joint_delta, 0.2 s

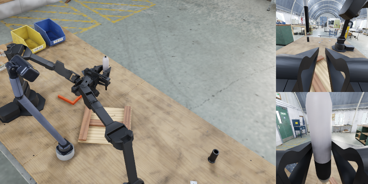R joints 81 20 60 -87 70 -102, 333 17 442, 98 19 1, 19 -98 3, 32. L joints 45 -6 128 117 46 50, 275 67 259, 8 -99 -9, -100 -8 -1, 14. Camera -453 -778 1339, 59 43 -69, 66 -74 10

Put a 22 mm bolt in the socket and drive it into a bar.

R454452575477465542490 L471472523471519503506
